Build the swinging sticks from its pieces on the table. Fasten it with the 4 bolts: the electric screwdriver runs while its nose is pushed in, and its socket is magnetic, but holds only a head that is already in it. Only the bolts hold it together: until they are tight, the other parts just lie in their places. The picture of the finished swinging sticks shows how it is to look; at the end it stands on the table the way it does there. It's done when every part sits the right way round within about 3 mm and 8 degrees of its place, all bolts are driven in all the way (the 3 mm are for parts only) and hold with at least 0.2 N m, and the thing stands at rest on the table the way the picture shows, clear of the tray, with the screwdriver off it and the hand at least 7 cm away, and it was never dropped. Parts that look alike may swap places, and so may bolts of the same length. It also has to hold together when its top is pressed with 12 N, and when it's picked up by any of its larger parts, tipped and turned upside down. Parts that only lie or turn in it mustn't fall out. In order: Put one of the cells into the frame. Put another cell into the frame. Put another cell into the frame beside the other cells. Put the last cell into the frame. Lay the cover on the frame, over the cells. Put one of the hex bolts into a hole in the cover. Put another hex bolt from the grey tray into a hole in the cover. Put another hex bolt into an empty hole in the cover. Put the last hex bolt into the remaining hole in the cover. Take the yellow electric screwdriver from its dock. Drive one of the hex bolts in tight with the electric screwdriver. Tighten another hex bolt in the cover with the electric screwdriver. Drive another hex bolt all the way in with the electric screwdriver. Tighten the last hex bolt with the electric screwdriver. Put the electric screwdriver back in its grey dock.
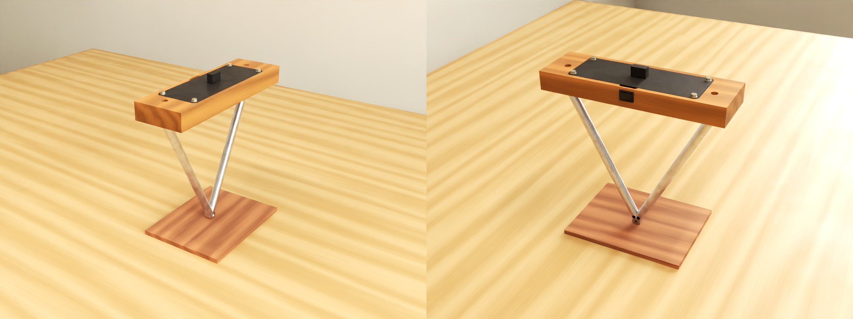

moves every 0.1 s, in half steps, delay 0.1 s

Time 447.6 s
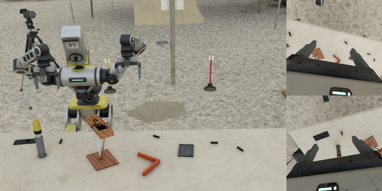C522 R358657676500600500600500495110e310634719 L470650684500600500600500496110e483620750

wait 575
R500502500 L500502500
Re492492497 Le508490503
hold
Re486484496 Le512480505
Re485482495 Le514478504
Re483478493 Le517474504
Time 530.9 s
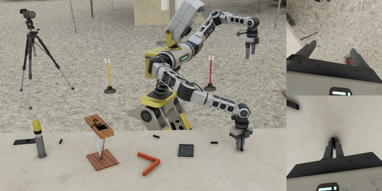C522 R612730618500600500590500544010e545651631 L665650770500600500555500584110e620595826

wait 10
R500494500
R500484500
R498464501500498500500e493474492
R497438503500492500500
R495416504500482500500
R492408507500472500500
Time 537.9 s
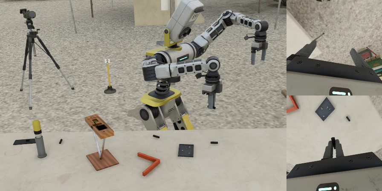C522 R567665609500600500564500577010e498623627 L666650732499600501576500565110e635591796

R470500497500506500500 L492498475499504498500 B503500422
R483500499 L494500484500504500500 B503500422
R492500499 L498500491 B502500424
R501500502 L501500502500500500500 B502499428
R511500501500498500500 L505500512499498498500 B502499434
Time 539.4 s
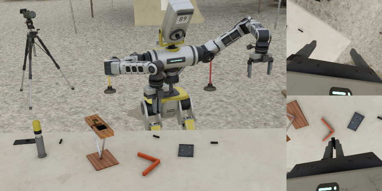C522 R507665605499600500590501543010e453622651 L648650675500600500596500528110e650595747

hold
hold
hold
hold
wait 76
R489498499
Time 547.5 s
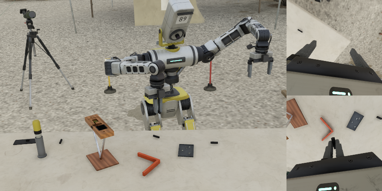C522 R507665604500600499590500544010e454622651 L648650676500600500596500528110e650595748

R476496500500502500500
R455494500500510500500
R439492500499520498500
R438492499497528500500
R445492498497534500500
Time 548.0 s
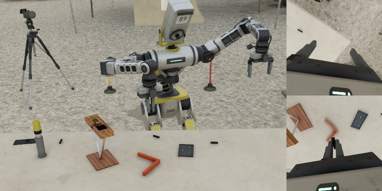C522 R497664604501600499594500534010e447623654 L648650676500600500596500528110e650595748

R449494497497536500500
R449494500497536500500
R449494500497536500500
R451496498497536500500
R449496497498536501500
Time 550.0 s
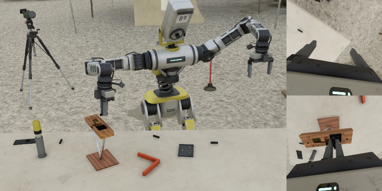C522 R442666602490599493555500417010e425627672 L648650676500600500596500528110e651594748

R472544501500516503500
R486534502
R497518500500500500500
hold
hold
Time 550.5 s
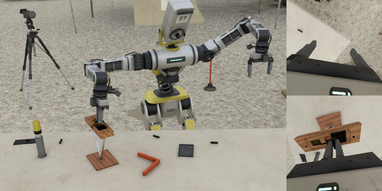C522 R437675602489599494547500412010e423630674 L649650676500600500596500528110e651594748

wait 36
R498502501
R498508501
R498516501500500497500
R500520500
R500518500
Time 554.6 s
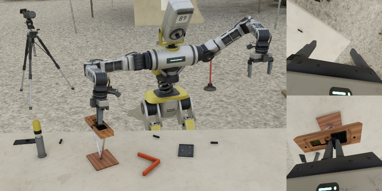C522 R437677602490599494547500412010e422631674 L649650676500600500596500528110e650594748

R503514503
R504508502502502499500
R504504502503500495500
R504504502503500492500
R501504502506500489500
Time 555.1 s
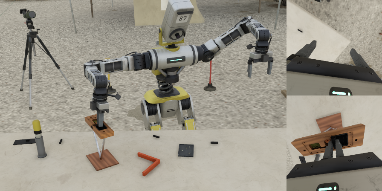C522 R437679603491600495547500412010e422631674 L649650676500600500596500528110e650594748

R500504500508500488500
R500504500505500490500
R500504500503500495500
hold
hold
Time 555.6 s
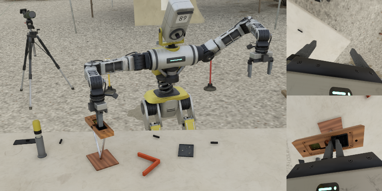C522 R438680603500600500547500412010e423631673 L648650676500600500596500528110e651594748

R500502500
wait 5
R501502502
hold
R503502503
hold
hold
R500504500
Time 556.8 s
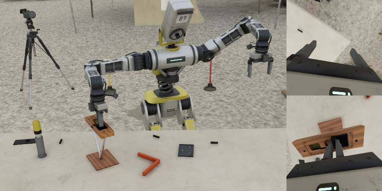C522 R438679603500600500547500412010e423631673 L648650676500600500596500528110e650594748

hold
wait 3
R501504502500500500507
hold
hold
hold
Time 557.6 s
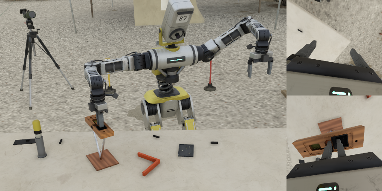C522 R438680603500600500547500412017e423631673 L649650676500600500596500528110e651594748

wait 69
R500500500
R500490500
R509478498
R536474490499502498500
R566484484500506500500
R589500483500512500500
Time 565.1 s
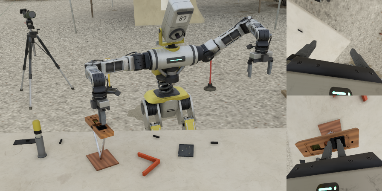C522 R443676602500600500546499411017e424630672 L648650676500600500596500528110e650594748

R600514487500520500504e532492467
R602520495500528500500
R602522506500532500500
R598528518500534500500
R595532526499534498500
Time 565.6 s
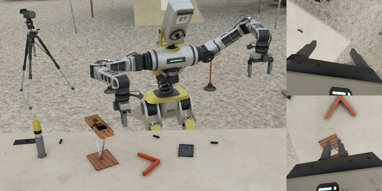C522 R472681602500600500522500402021e433629663 L648650676500600500596500528110e650595748

R591536537500534497500
R585538548502534499505
R577542557500534500500e511504491
R568542562500534500500
R561544569499534498500
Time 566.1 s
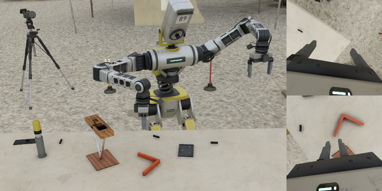C522 R492690613500600499494499400026e436631660 L649650676500600500596500528110e650595748

R553546576502534499500
R543546582502534499500
R534548587500534500503
R527550591500534500500
R520554589502534499497e497516503
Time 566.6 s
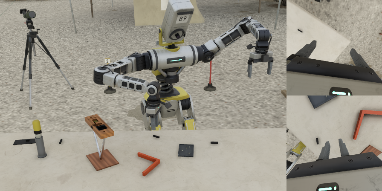C522 R504702635500600499464499407029e437635659 L648650676500600500596500528110e650595748

R510556587502532499500 Le500504500
R503556582500528500497e495522504
R500554569500518500500 Le498506501
R499548554500510500500e502520499
R498542534
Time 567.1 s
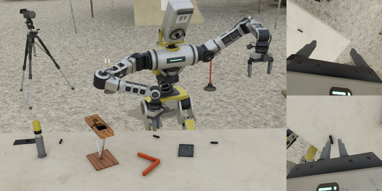C522 R506717656500600499443499418024e436641660 L648650676500600500596500528110e651594748

R500526516
R500514506
hold
hold
R500500500
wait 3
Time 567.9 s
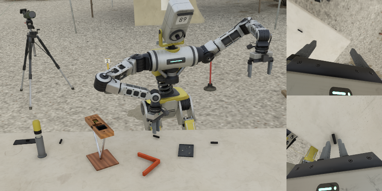C522 R505722659500600499442499418024e437644659 L648650676500600500596500528110e650596748

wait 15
R500500500500500500503
R500506500
R502514499500502500497
R502524499
R500530500
R498528501500500500497
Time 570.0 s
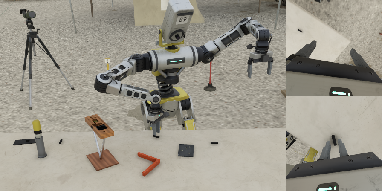C522 R506725659500600499442499419025e438645659 L648650676500600500596500528110e650596748

R501522502
R501512502
hold
hold
R500500500500500500497
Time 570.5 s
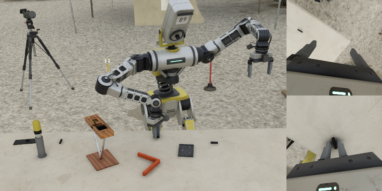C522 R506730659500600499442499419022e439648659 L649650676500600500596500528110e650596748

hold
R500500500500500500497
hold
R500500500500500500497
hold
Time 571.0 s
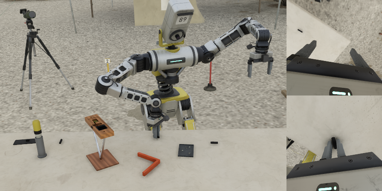C522 R506730659500600499442499419016e439648659 L648650676500600500596500528110e650596748

R500500500500500500497
hold
R500500500500500500497
hold
hold
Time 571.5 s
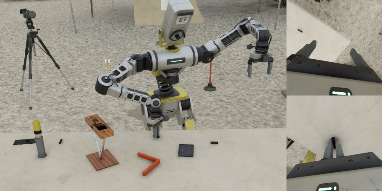C522 R506730659500600499442499419010e439648659 L648650676500600500596500528110e650596748

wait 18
R500498500
R500488500
R499476498
R502454487499498498500
R505434472499496498500
R504424454500490500500e494456500
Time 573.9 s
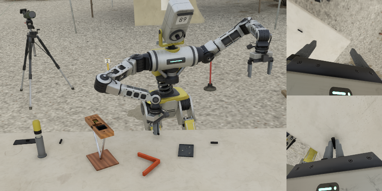C522 R506722658501600499442499418010e437645659 L648650676500600500596500528110e650596748

R504424438502482499500
R501428425500476497500
R497434420499472498500
R491438420497470497500
R485442420497468497500
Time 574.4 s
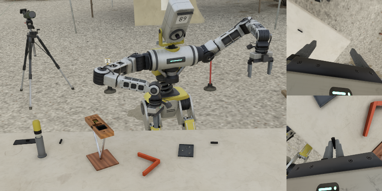C522 R506703640502600499459500409010e436636660 L648650676500600500596500528110e650595748

R477444416499468496500
R470446414499470496500
R461448417499470498500
R454446423499468498500
R444446430497468497500
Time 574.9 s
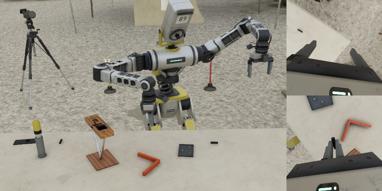C522 R498688617506600499487500401010e436632660 L648650676500600500596500528110e650595748

R433450436499470496500
R426456443500470497500e495484507
R418460449500468497500
R413462459499468498500
R410466470499468498500
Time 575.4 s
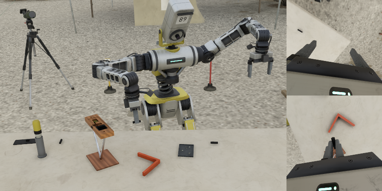C522 R477675601509600502518500402010e435628661 L649650676500600500596500528110e650595748

R405474480500470497500
R403480487500470497500
R401490497502472499500
R403496505502476499500
R413508510500482500500
